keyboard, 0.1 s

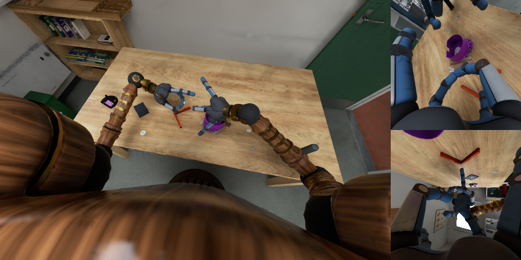R 21 587 414, -65 57 51, -76 -52 -39, 28, tips 0 -24 163, 146 0 157, 0 23 163, -144 0 159. L -72 650 483, 85 51 -17, -20 1 -98, 0, tips 0 7 162, 120 0 175, 0 -8 162, -120 0 175. Base. Camera 820, 0 90 43, 100 0 0

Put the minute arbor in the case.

R> a6 f5 w6 x10 L> d6 r1 w1
